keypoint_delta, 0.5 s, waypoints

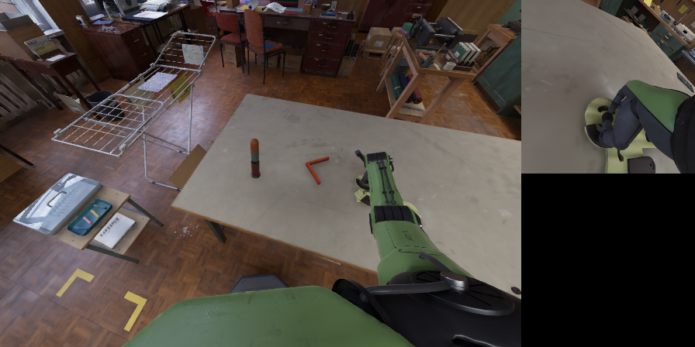R 504 699 454, -10 99 -3, 95 11 31, 8, tips 18 31 106, 18 63 107, 6 45 64, -10 43 57. Base. Head -5 54. Camera 1467, 0 81 59, 100 0 0

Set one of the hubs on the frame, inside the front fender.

R500501500496499498505500501t500497500i499503500m500500500r500499500 B500500500
